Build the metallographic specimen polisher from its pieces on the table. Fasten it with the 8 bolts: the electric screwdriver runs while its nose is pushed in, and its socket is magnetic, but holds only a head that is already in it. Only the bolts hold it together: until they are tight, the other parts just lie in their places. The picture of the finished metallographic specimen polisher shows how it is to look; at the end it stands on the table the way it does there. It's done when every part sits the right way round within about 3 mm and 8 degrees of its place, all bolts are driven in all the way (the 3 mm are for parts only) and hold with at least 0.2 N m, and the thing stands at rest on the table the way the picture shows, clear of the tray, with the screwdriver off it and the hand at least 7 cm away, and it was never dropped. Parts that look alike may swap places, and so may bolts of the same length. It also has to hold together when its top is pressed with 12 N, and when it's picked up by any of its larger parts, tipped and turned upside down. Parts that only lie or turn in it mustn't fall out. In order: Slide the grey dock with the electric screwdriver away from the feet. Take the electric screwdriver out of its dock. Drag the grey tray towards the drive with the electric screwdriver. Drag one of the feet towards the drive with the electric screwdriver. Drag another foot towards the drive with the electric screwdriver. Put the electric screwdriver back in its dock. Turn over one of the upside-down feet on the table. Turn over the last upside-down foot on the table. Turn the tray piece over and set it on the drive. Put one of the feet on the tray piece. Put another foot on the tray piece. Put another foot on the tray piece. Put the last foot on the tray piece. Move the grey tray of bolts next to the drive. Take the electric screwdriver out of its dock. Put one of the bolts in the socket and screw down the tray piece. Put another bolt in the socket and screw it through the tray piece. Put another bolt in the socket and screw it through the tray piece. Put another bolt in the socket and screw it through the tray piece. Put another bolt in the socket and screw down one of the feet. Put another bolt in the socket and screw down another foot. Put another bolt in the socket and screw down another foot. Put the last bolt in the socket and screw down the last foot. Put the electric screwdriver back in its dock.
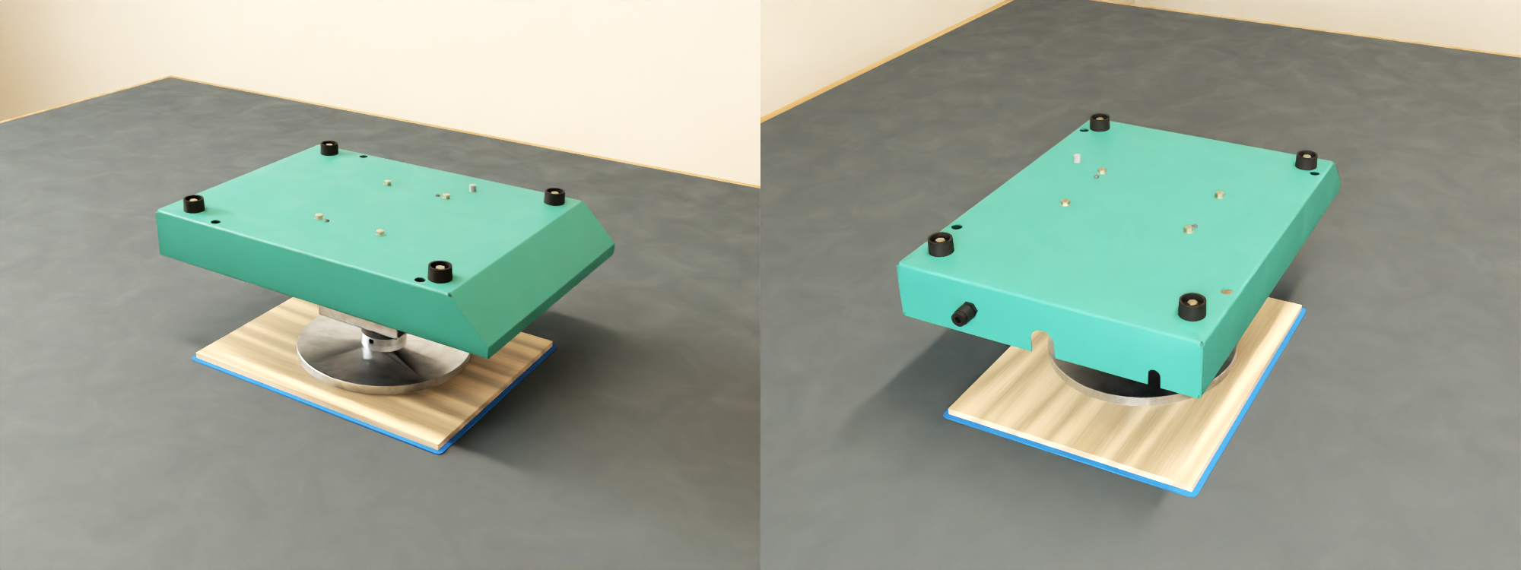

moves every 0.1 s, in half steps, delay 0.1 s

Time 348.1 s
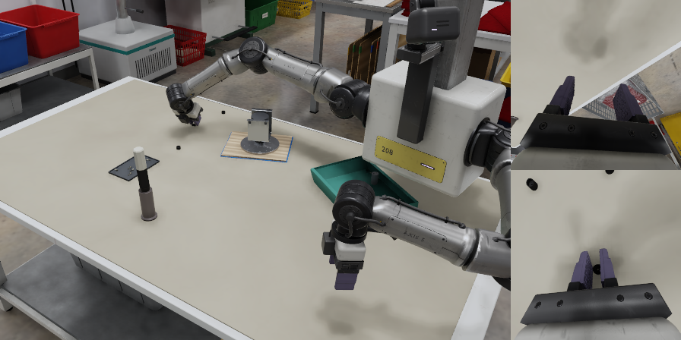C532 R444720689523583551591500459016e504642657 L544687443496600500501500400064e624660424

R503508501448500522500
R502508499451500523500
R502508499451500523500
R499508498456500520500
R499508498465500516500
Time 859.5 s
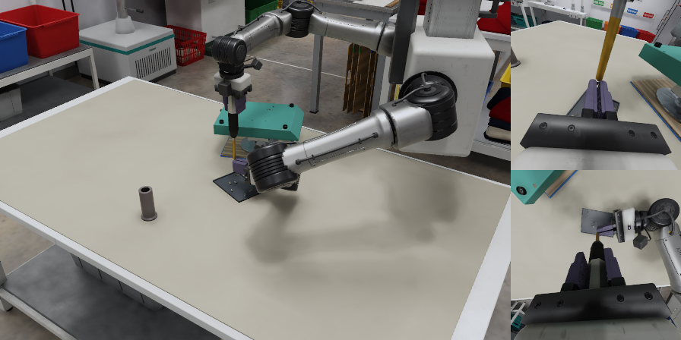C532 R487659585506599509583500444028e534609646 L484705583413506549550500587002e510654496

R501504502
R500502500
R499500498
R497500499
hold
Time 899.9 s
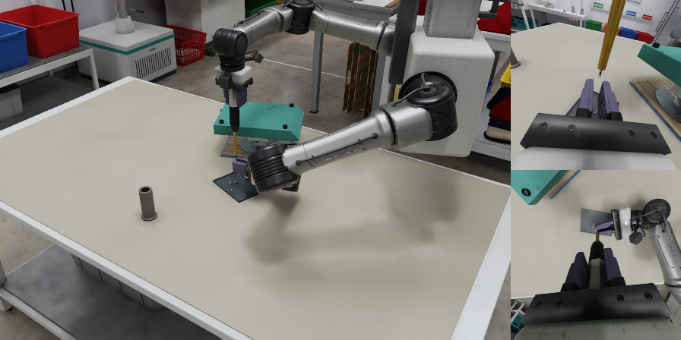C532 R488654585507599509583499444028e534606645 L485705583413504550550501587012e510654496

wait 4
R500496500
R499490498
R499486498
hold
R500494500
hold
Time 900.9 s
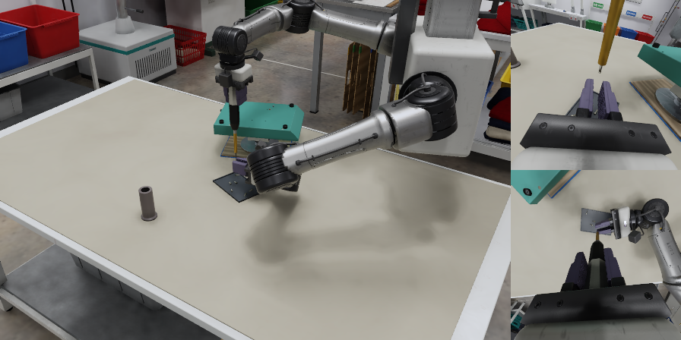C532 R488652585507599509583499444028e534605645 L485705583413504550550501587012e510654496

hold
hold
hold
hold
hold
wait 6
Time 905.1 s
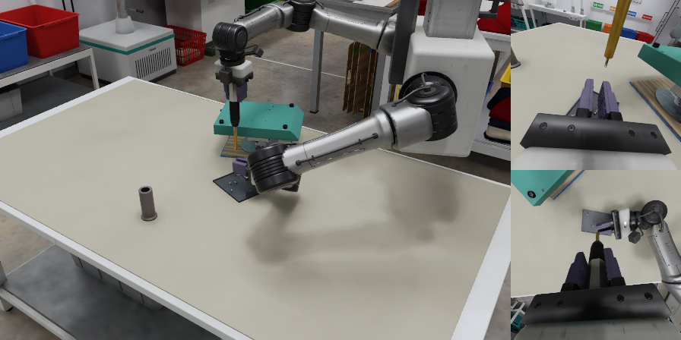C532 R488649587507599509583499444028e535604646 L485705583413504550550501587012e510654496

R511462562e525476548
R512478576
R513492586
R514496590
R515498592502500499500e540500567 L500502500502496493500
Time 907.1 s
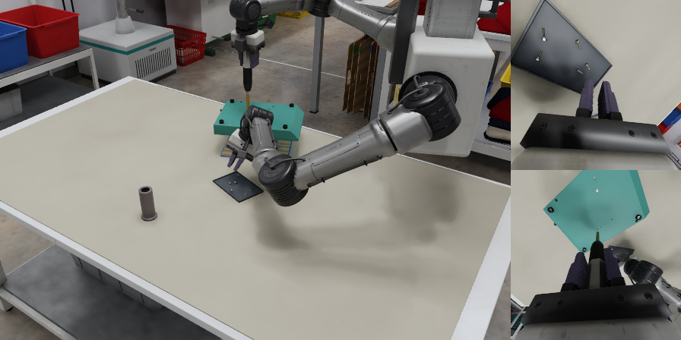C532 R497645639506599510583500444028e559604684 L483711589461592500411463527012e518671508

L484510503522438454500
L487510505516446461500
L491514503511460471500
L494524502508472480500
L498530501505484490500
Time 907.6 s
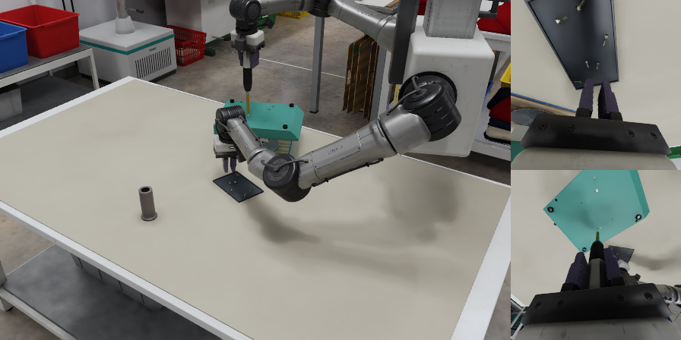C532 R497645639506599510583500444028e559604684 L480714590496600504403497477012e521675516

L501528502
L501518502
hold
L497502499500500500500
L497500499
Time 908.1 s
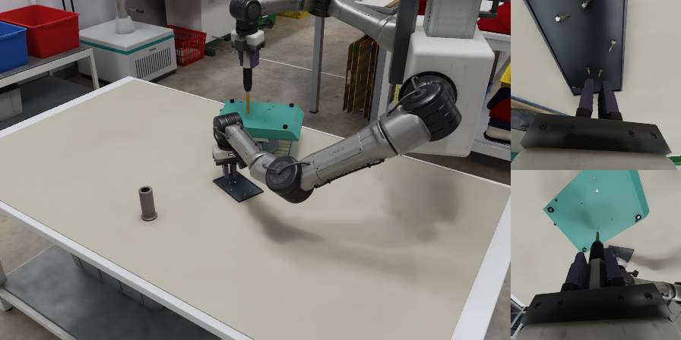C532 R497645639506599510583500444028e559604684 L480719591499600506404500472012e523677518

hold
hold
hold
hold
L500500500
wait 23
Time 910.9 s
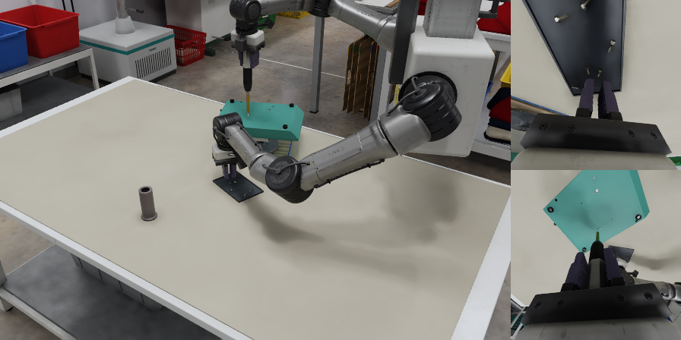C532 R497645639506599510583500444028e559604684 L480719590499600506404500472012e523677518

hold
hold
hold
hold
hold
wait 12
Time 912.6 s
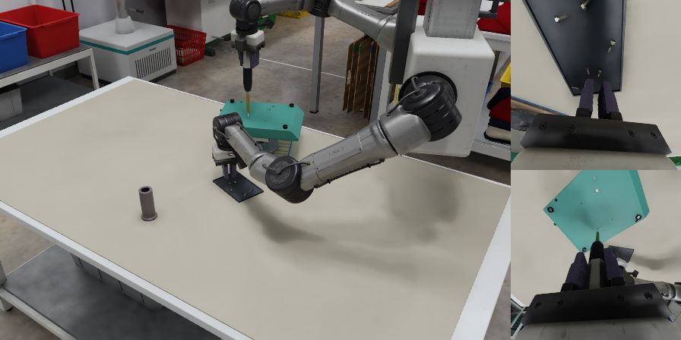C532 R497645639506599510583500444028e559604684 L480719590499600506404500472012e523677518

hold
hold
hold
hold
hold
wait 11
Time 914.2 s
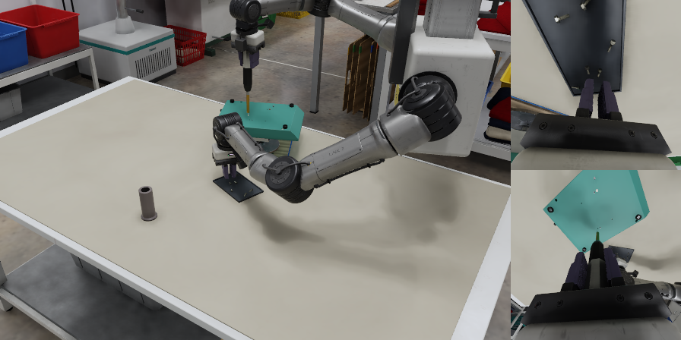C532 R497645639506599510583500444028e559604684 L480719590499600506404500472012e523677518

hold
hold
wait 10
R501498502 L498500501500500500497
R505504502 L498506505503500501500
R508512506 L495510510507500502509
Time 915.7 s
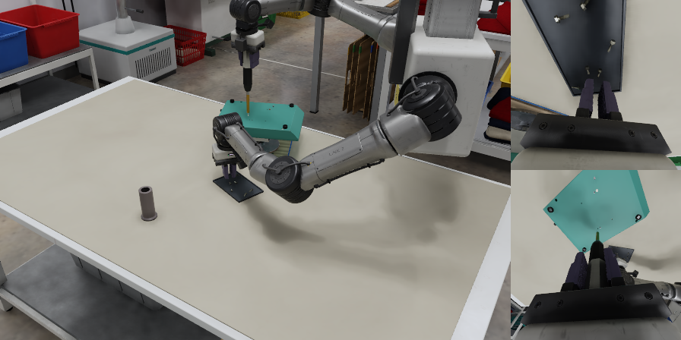C532 R498645639506599510583500444028e559604684 L479720590499600506404500472012e523677518

R508516506 L494516513509500501497
R506514504 L494516513507498502500
R503508501 L496514508505500502497
R501504502 L498510505503500503503
R500502500 L498508501
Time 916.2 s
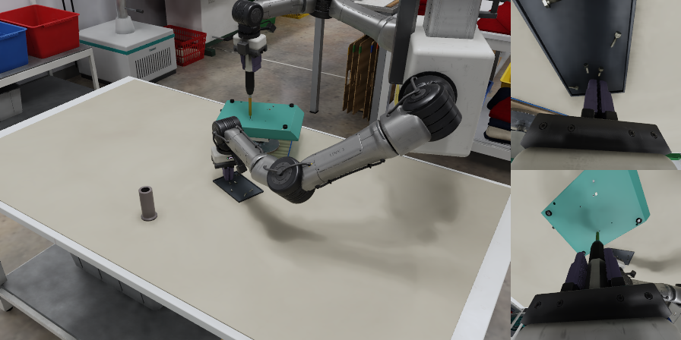C532 R499649640506599510583500444028e561605686 L478723593497599511404501472003e524678519

R500502500 L498508501
R500502500 L499504496
R501502502 L502502493
R501504502 L503502490
L504502488
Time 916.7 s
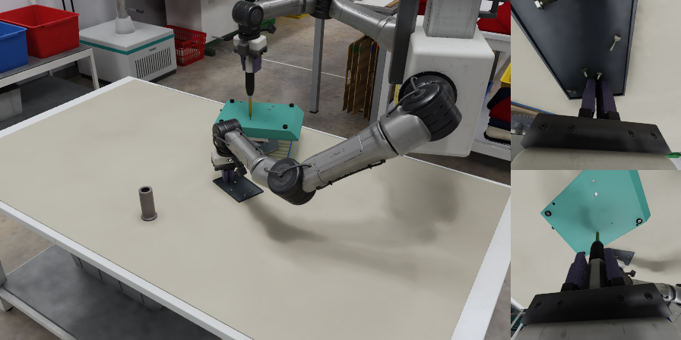C532 R499649641506599510583500444028e561606686 L478724593496599512404500472007e524679518

R500504500 L504502488e497500484
L505502490
R500504500 L504502492
L502504495
hold
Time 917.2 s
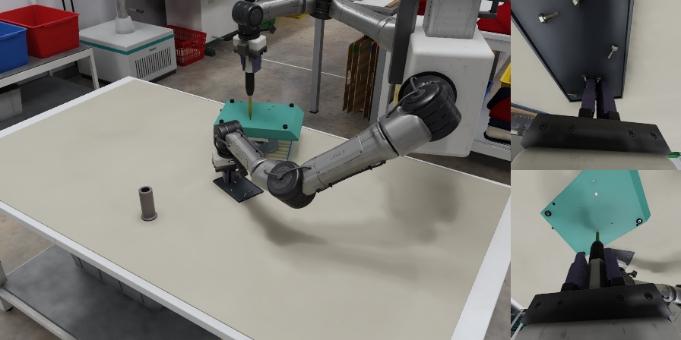C532 R499649641506599509583500444028e561606686 L479724591496599512404500472007e524679515

L501504497499500498497
hold
hold
hold
hold
hold
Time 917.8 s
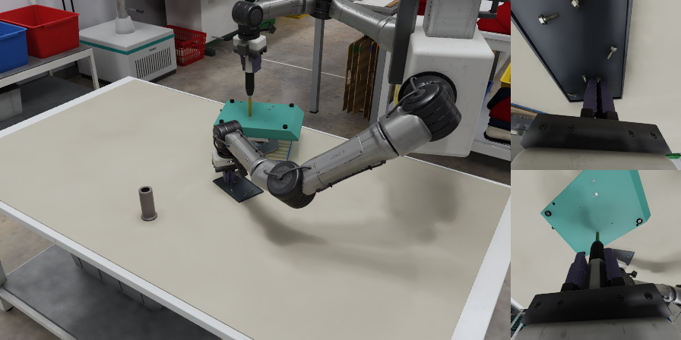C532 R499649641506599509583500444028e561606686 L479724590497599512404500472002e524679515

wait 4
L502504499500500500504
R502498499500500500500 L502500499
hold
hold
hold
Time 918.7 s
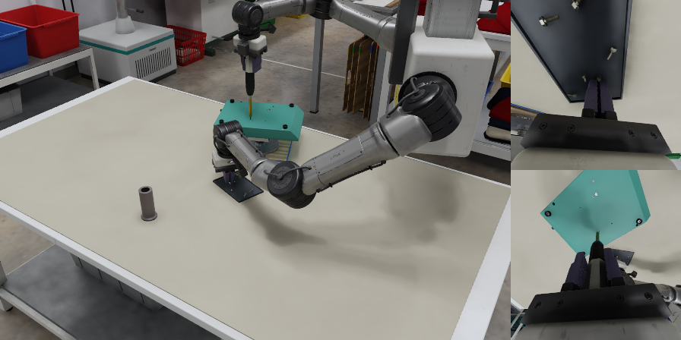C532 R499649641506599510583500444028e561606686 L479724590497599511404500472002e524679515

hold
hold
hold
hold
R498500501
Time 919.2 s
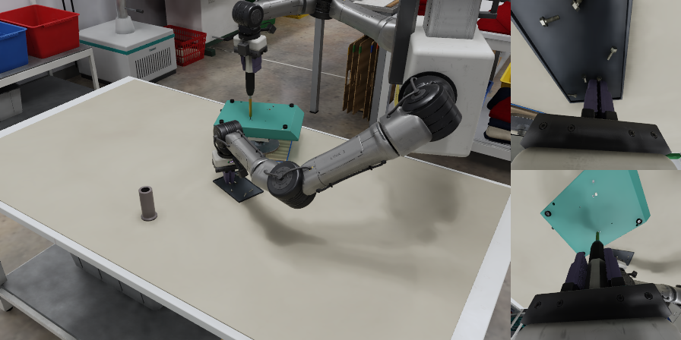C532 R499649641506599510583500444028e561606686 L479724590497599512404500472003e524679515

R496504499
R495508498
hold
L502500499
hold
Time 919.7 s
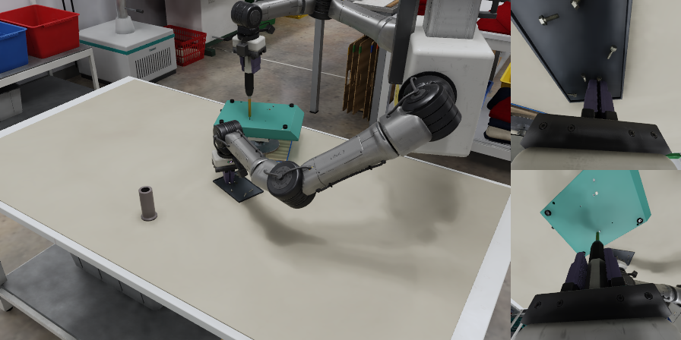C532 R499650641507599510583500444028e560606686 L479724590497599512404500472003e524679515

hold
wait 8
R497504499
R497500499
R497498497
R496494495
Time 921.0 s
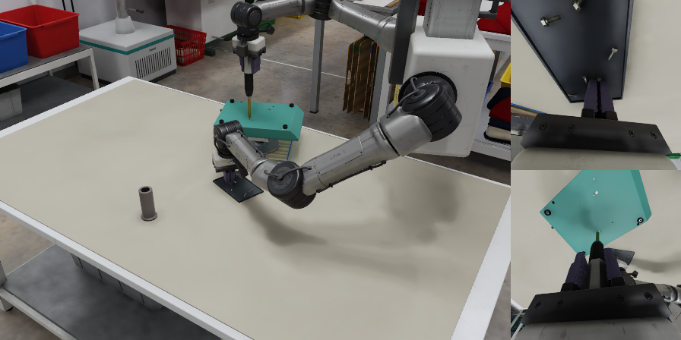C532 R498650640507599510583500444028e560607686 L479724590497599512404500472003e524679515

R497496497
R503498501
hold
R496498501
R493498498
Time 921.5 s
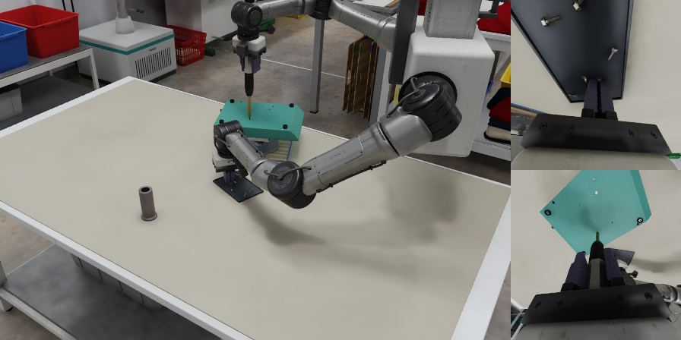C532 R499650640506599510583500444028e560606686 L479724590497599512404500472003e524679515

R501500496
R504500499
R498498507
R496498506
R499498496
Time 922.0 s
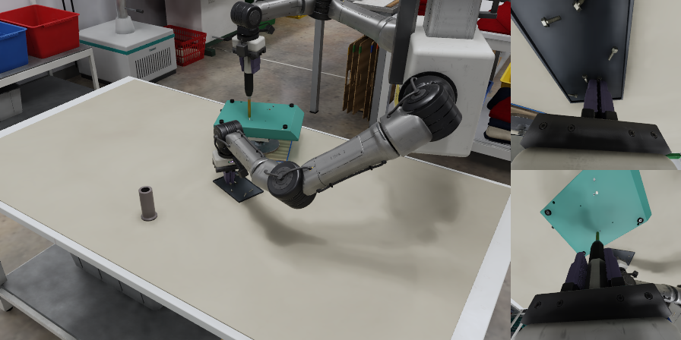C532 R498650641507599509583500444028e560607686 L479724590497599512404500472003e524679515

R502498495
R504498505501500502500
R500498506
R493498498
R495498493
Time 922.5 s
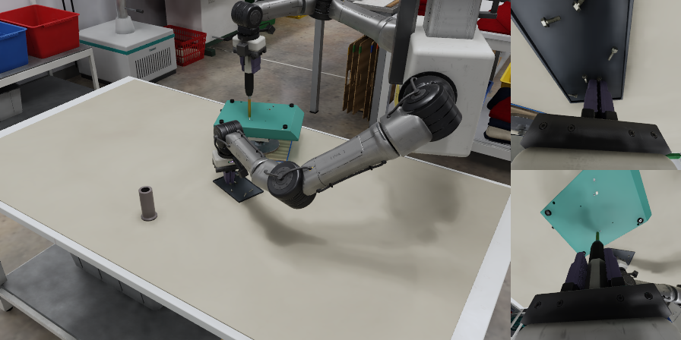C532 R499650641506599509583500444028e560607686 L479724590497599512404500472003e524679515

R506498498
R506498504
R493500505
R490502501
R497504499
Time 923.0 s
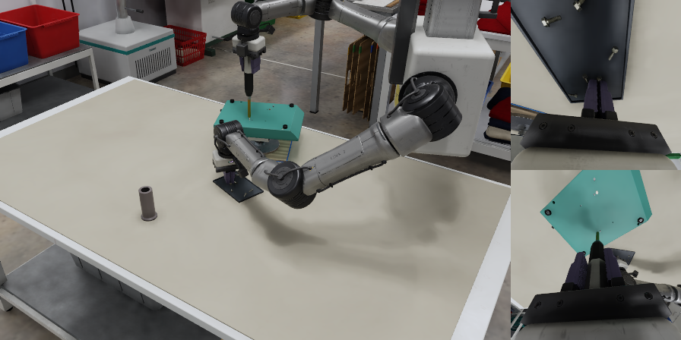C532 R498650641507599509583500444028e560607686 L479724590497599512404500472003e524679515

R504504499
hold
hold
hold
hold
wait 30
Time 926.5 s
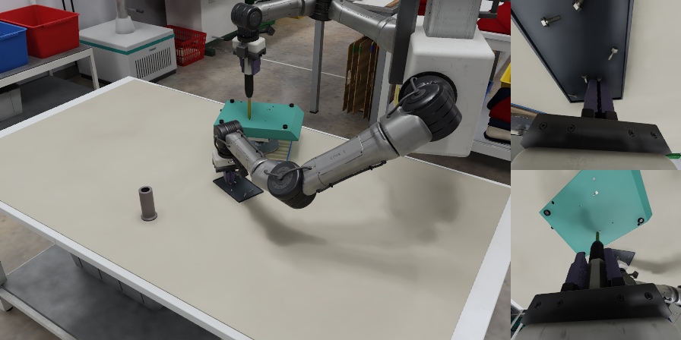C532 R499651640506599510583500444028e560607686 L479724590497599512404500472003e524679515

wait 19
R498500501
R498502501
R498506501
R497508499
R497510499
R497512499
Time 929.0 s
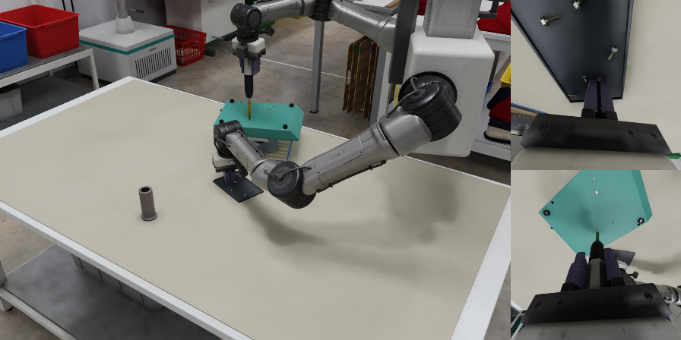C532 R498652640507599509583500444028e560608686 L479724590497599512404500472003e524679515

R498512501
hold
hold
hold
hold
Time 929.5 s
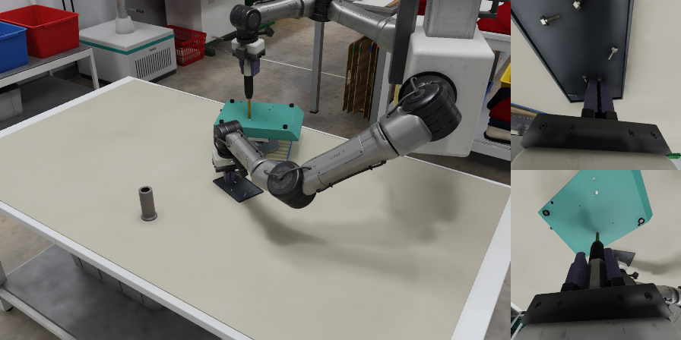C532 R498652640507599510583499444028e559608686 L479724590497599512404500472003e524679515

hold
hold
hold
hold
hold
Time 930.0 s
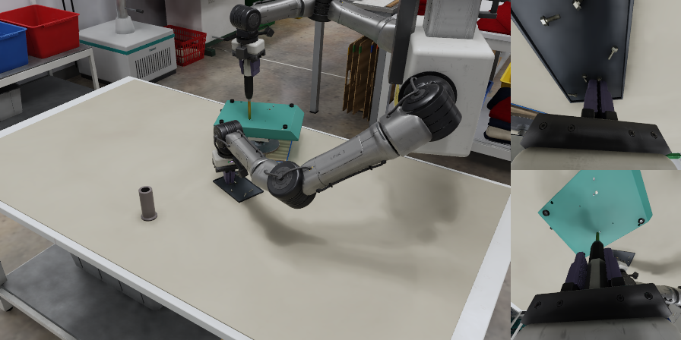C532 R498652640507599509583499444028e559608686 L479724590497599512404500472003e524679515

hold
hold
hold
hold
hold
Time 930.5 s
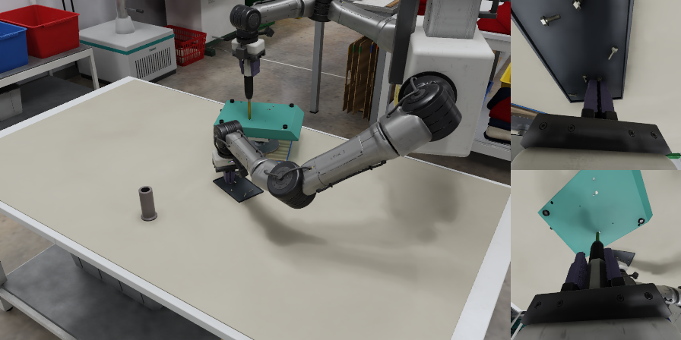C532 R498652640507599509583499444028e559608686 L479724590497599512404500472003e524679515

hold
hold
hold
hold
hold
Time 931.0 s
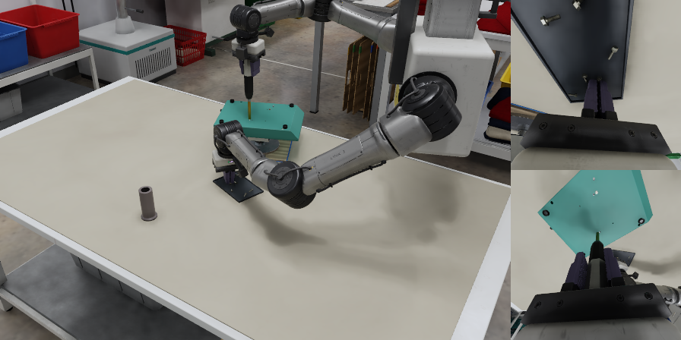C532 R498652640507599510583499444028e559608686 L479724590497599512404500472003e524679515

hold
hold
hold
hold
hold
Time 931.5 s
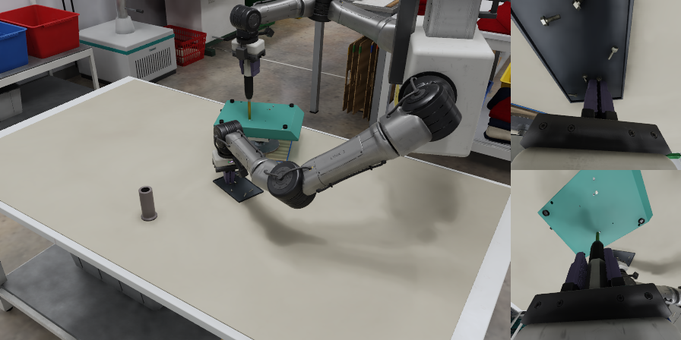C532 R498652640507599510583499444028e559608686 L479724590497599512404500472003e524679515

hold
hold
hold
hold
hold
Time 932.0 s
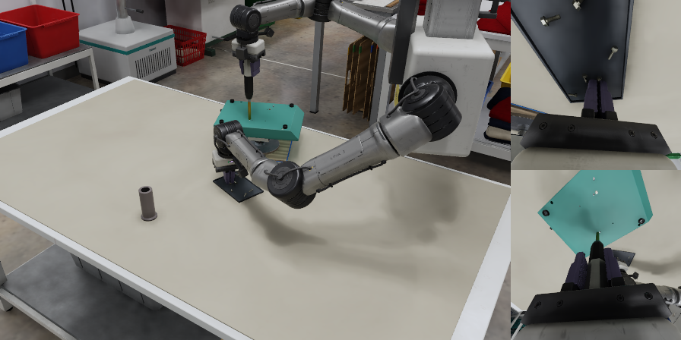C532 R498653640507599510583499444028e559608686 L479724590497599512404500472003e524679515

hold
R500506500 L499494498
R499508498 L497488499
L495494498
R498508501 L493504498
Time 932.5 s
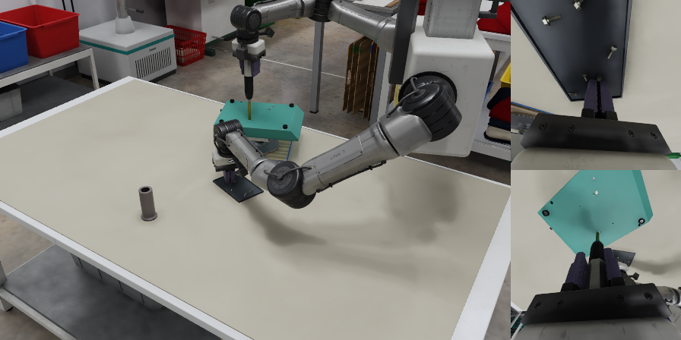C532 R498653640507599510583500444028e559608686 L479723590497599512404500472003e523679515

R500508500 L495508498
L497508499
R500506500
L500502500502500499509
L500502500
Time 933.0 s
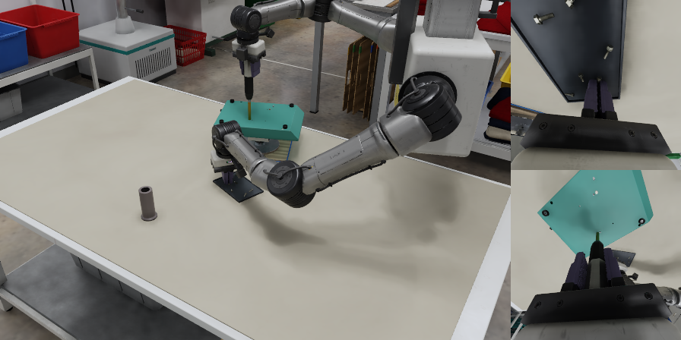C532 R498653640507599510583500444028e559608686 L478724590497599512404500472003e524679515

R499506498
hold
hold
hold
hold
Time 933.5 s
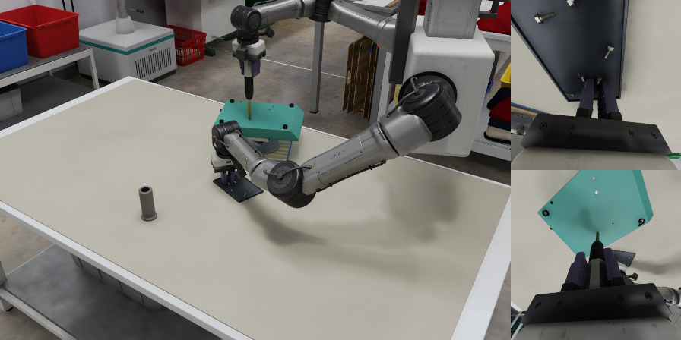C532 R498653640507599510583500444028e559608686 L478724590497599512404501472011e524679515

R500508500
hold
R500508500
R500508500 L499502498498500501500
L499502498496500499500
L501502497493500498500
L501502497492500496500
L501502497493500498500
L501502497496500499500
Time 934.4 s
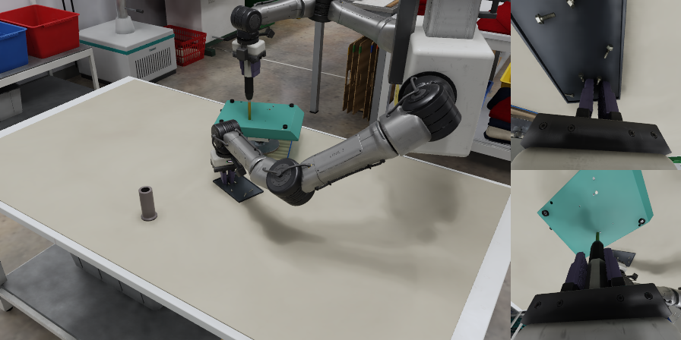C532 R498653640507599509583500444028e560609686 L478725590498600508404501471012e523678517

R500510500
hold
L502502499500500500497
L502502499500500500509
hold
hold
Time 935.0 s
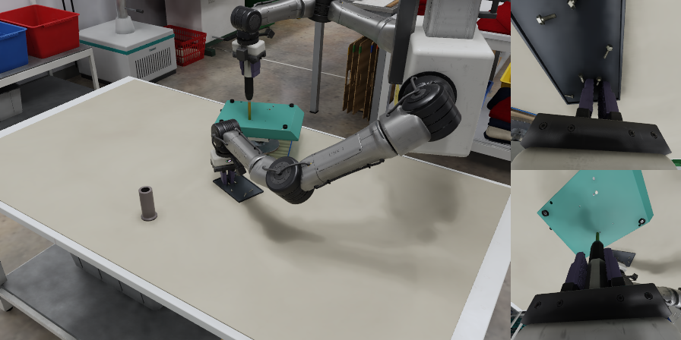C532 R498653640507599509583500444028e560609686 L478725590498600506404500471012e523677518

hold
L501502497500500500497
hold
L499502498500500500497
hold
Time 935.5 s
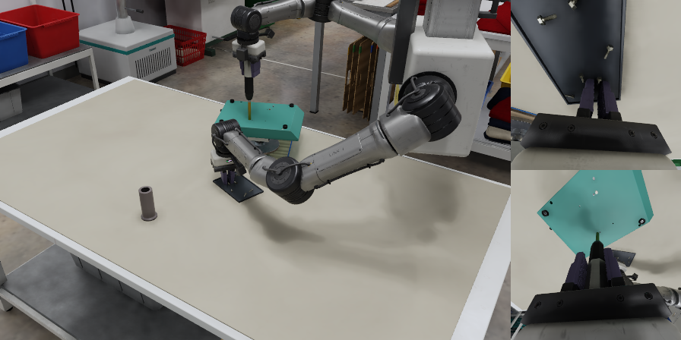C532 R498653641507599509583500444028e560609686 L478725590499600506404500472010e523677518

hold
L502502499500500500497
L502502499500500500497
hold
hold
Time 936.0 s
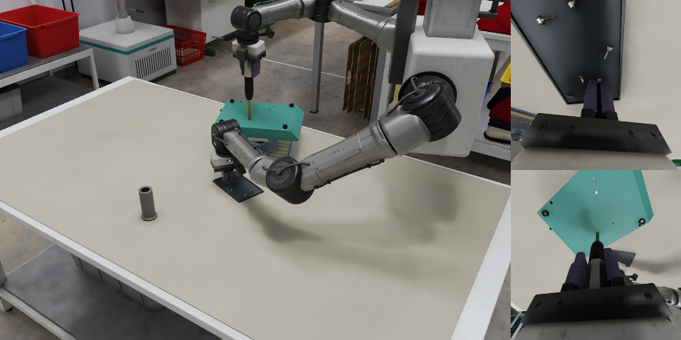C532 R498653640507599509583500444028e560609686 L478725590498600506404500472002e523677518

L502502499500500500504
hold
R500498500500500500500 L502500499
hold
hold
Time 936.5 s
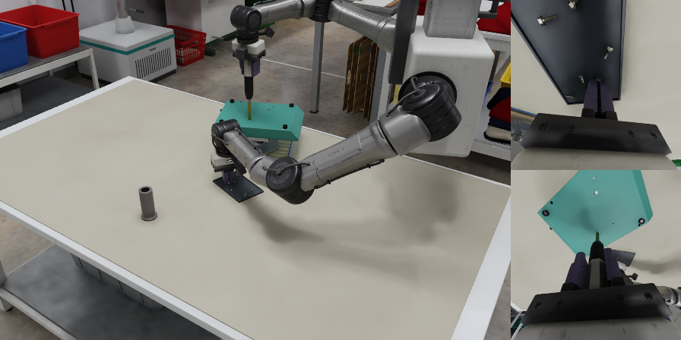C532 R498652640507599509583499444028e560609686 L478725590498600506404500472002e523677518

R502506499
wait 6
R502510499501500502500
R504518499 L499502498
R502518499
hold
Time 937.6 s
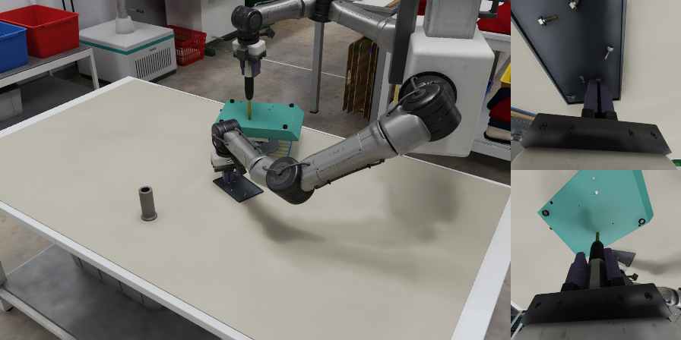C532 R499653640506599510583500444028e560609686 L478725590498600506404500472002e523677518

R501514497
hold
hold
hold
hold
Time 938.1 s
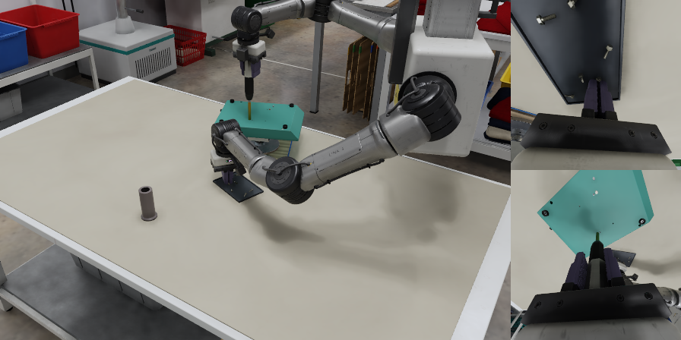C532 R499653640506599510583500444028e560609686 L478725590498600506404500471002e523677518

hold
hold
hold
hold
hold
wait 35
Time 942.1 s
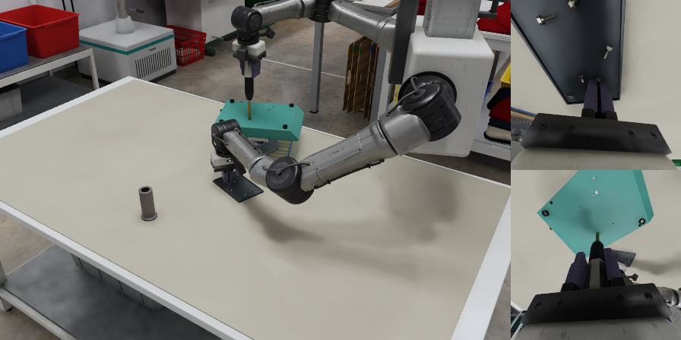C532 R499653640506599510583500444028e560609686 L478725590498600506404500472002e523677518

hold
hold
hold
hold
hold
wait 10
